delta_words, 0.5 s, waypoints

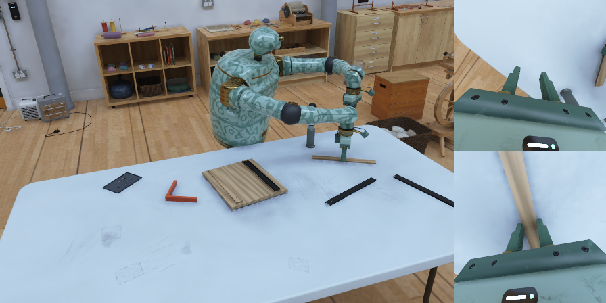R 493 876 1590, 0 100 0, -27 0 -96, 27. L 581 767 1816, 1 100 1, -65 1 -76, 41. Base. Camera 893, -2 46 89, 100 5 0

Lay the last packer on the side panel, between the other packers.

R up 81 close 27 L right 0 tipaway 0 B500500500
